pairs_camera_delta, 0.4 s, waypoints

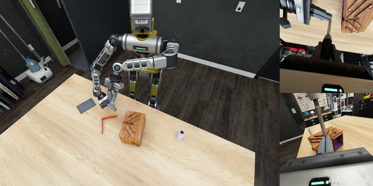R -177 115 950, 71 59 -39, -70 57 -42, 2. L -177 36 835, -27 88 38, 83 42 -37, 29. Base. Camera 1000, -3 -62 -78

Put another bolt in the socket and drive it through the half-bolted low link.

R: position x=+1 y=+3 z=+5 rotation rx=-0.3 ry=+0.2 rz=-0.2 grip=-2 | L: position x=+1 y=+2 z=+5 rotation rx=+0.4 ry=+0.1 rz=-0.1 grip=-10 | base forward=+0 left=+0 turn_left=+0.0
